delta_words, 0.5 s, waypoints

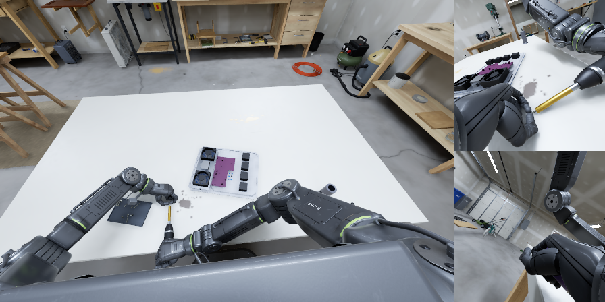R -231 678 17, -62 74 -27, -76 -65 -7, 0, tips 31 55 85, 17 32 58, 5 29 60, -7 24 58, -18 24 58. L -242 696 222, 12 92 -37, -94 0 -33, 0, tips 15 -33 88, 16 -46 90, 5 -37 55, -8 -35 49, -18 -34 44. Base. Head -6 54. Camera 1452, 0 81 59, 100 0 0

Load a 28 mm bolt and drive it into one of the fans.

R right 1 up 3 near 3 tipaway 0t498503500i499506488m500509484r499511487l500511478 L near 1 tipaway 0 open 1t499503502i499497502m500500500r500500500l500500500 B500500500 E500500
